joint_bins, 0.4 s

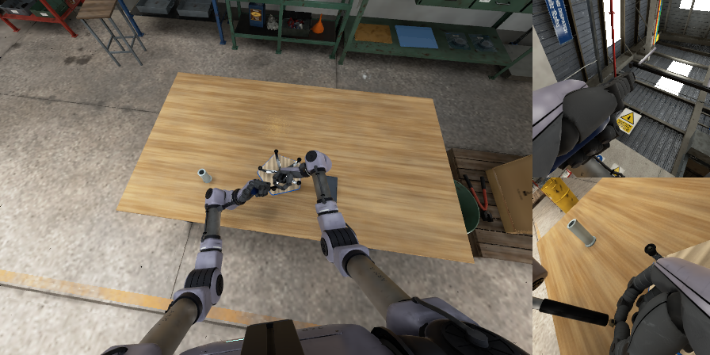R joints 21 1 69 53 -94 1, 457 -87 116, -65 61 -46, 76 50 -41, 0, tips 16 40 108, 21 51 109, 5 45 63, -12 43 56, -28 41 51. L joints 10 -6 69 123 -99 -30, 365 -31 301, -62 -71 34, -71 31 -63, 0, tips 66 -94 79, 21 -43 75, 5 -41 74, -11 -38 72, -28 -44 73. Torso joints 563. Base. Camera 216 -7 890, 36 -4 -93, -12 -99 0

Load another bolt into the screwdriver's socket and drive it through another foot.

104 131 161 136 156 136 0 128 128 128 128 128 128 128 128 128 128 128 128 128 128 128 128 128 128 128 128 128 0 128 128 128 128 128 128 128 128 128 128 128 128 128 128 128 128 128 128 128
